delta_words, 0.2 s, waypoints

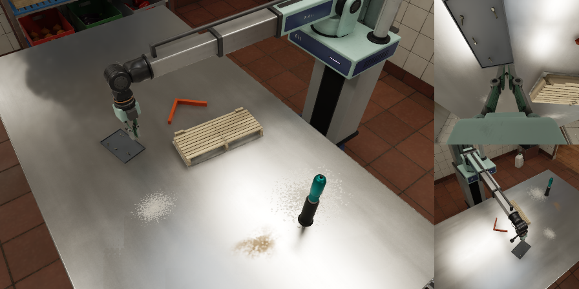R -292 916 857, 8 99 -12, 78 1 62, 6. Base. Camera 987, 0 75 66, 100 0 0

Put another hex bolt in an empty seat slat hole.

R right 30 up 4 away 4 tipnear 4 cw 21 tipright 9 close 6
